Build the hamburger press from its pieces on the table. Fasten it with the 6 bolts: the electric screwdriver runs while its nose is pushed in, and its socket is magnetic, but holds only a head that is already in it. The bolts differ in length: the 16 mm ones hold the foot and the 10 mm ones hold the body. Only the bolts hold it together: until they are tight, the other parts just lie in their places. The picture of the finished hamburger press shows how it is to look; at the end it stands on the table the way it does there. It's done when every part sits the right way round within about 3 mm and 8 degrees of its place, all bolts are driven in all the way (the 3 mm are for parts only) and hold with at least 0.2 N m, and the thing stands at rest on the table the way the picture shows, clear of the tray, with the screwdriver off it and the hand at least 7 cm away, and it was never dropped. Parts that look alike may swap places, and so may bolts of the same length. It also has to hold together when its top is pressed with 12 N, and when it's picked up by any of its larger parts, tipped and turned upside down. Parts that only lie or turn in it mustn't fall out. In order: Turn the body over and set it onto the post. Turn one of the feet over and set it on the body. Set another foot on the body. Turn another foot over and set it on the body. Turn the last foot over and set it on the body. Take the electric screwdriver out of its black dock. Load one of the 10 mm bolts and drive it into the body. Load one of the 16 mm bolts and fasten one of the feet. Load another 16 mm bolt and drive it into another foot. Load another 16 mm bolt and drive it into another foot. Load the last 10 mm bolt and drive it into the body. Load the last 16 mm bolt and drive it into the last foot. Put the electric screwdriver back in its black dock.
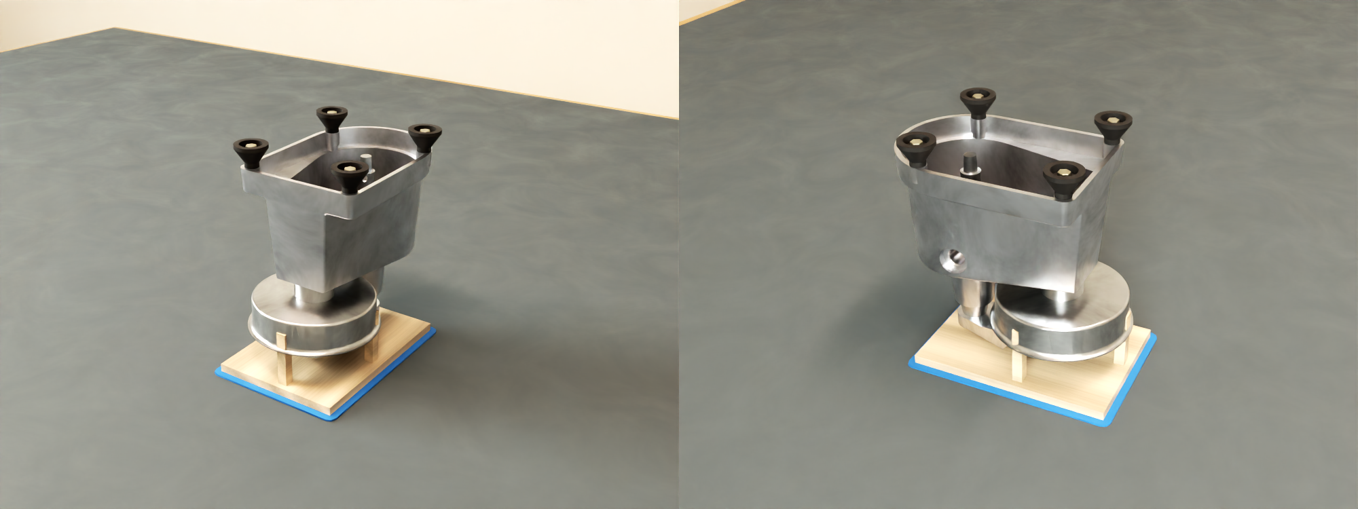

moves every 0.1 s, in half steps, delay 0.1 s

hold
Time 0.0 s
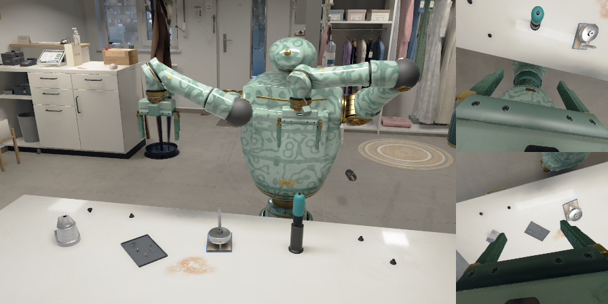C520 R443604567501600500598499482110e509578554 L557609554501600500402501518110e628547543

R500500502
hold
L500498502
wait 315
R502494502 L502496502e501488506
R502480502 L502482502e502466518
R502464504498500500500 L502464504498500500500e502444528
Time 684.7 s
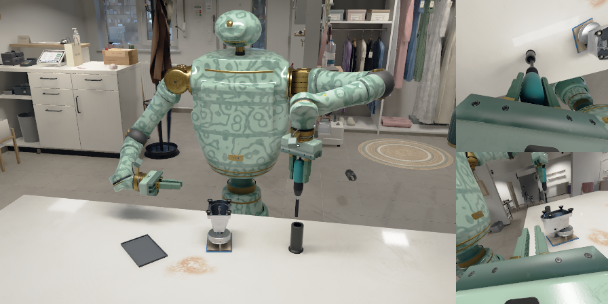C520 R460646566598500481481499402012e405629646 L555624522500600500424500565034e618557557

hold
hold
hold
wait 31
L500500500
L500504500
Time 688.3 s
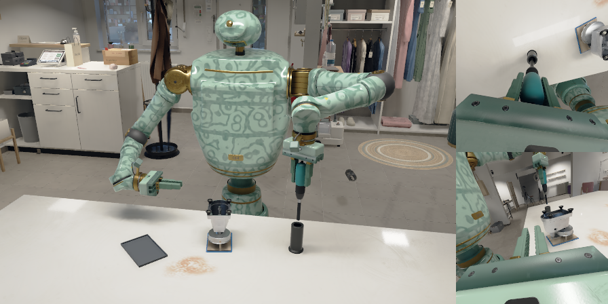C520 R460646566598500481481499402012e405629646 L555626522500600500424500565034e618558557

L500512502
L500526502
L500542502
L500554502
L500560502
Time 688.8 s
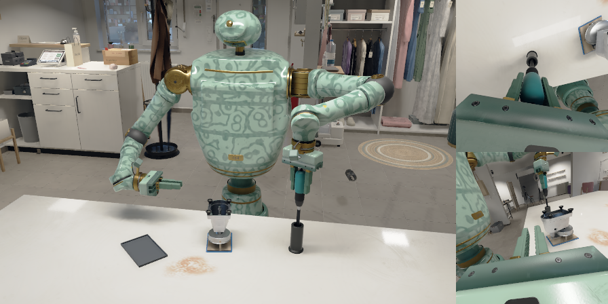C520 R460646566598500481481499402012e405629646 L555633522500600500424500565034e617561557

L500558500500500500500
L500550500
L500538500e494514496
L502530502
L500520500
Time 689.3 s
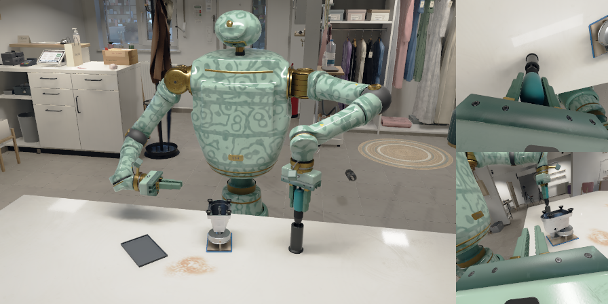C520 R460646566598500481481499402012e405629646 L555647522500600500424500565034e616569555

L500514502
L500508502
L502504500
hold
hold
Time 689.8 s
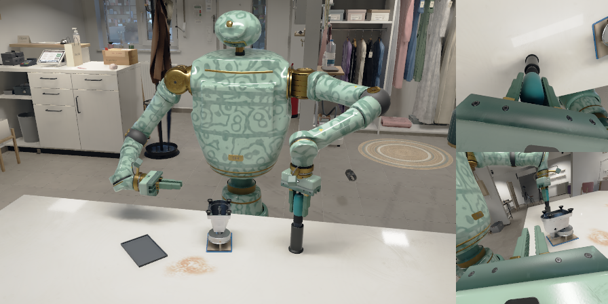C520 R460646566598500481481499402012e405629646 L555651522500600500424500565034e615570555

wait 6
L500500500500500498528
hold
hold
hold
L500496502
L500490502
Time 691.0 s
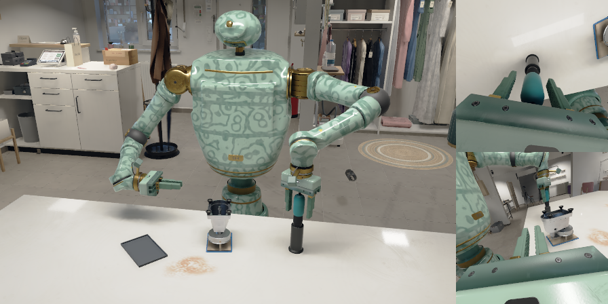C520 R460646566598500481481499402012e405629646 L555651522501600501424500565062e615570554

L500480502
L500466502
L500450502
L500432502
L502424502500500500500
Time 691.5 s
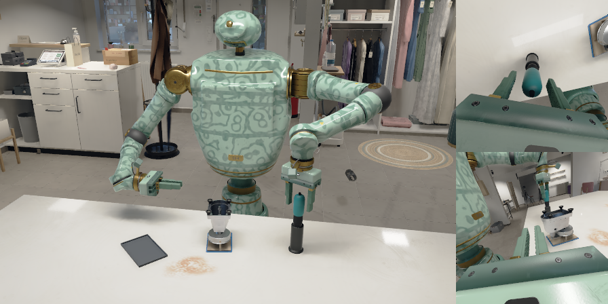C520 R460646566598500481481499402012e405629646 L555642522501600500424500565062e616565556

L502422502
L500428502
L498438500
L498452500
L500466500
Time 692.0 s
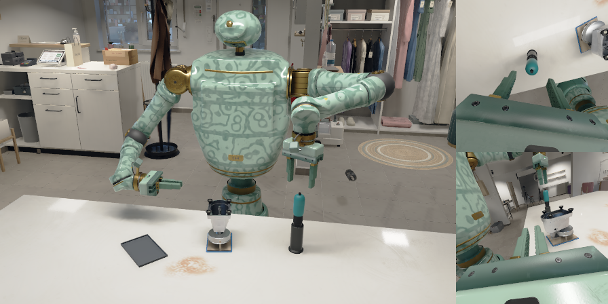C520 R460646566598500481481499402012e405629646 L555625522501600500424500565062e618558557

L500480500
L502492500
hold
hold
hold
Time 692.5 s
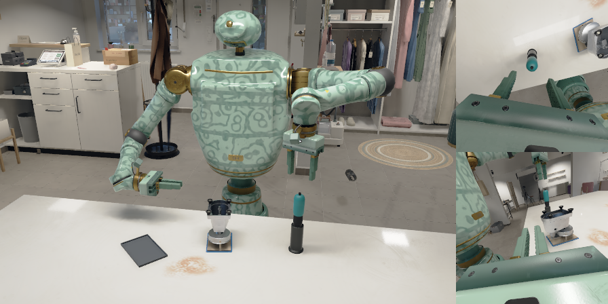C520 R460646566598500481481499402012e405629646 L555620522501600500424500565062e618555558

hold
hold
hold
hold
hold
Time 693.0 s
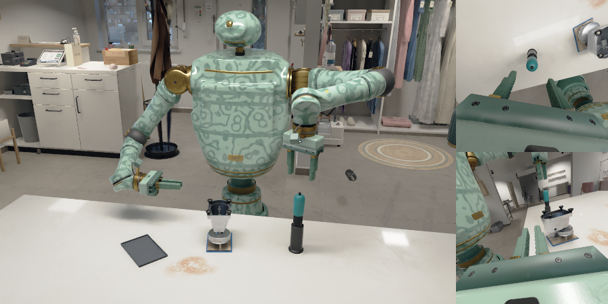C520 R460646566598500481481499402012e405629646 L555620522501600500424500565062e618555558

hold
hold
hold
hold
hold
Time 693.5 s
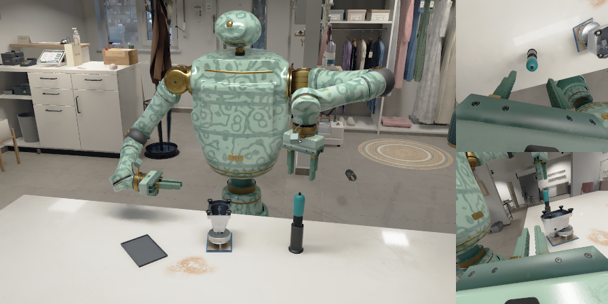C520 R460646566598500481481499402012e405629646 L555620522501600500424500565062e618555558

done
